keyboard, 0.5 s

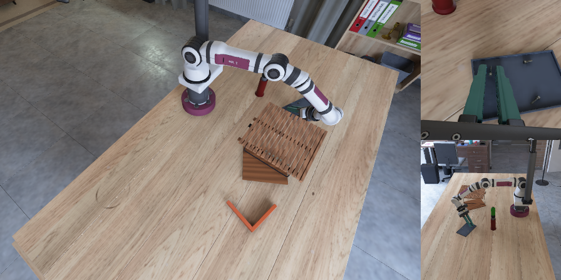R 403 706 586, -19 68 71, 97 0 26, 13. Camera 725, 0 87 50, 100 0 0

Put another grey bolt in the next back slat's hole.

> j1 x13
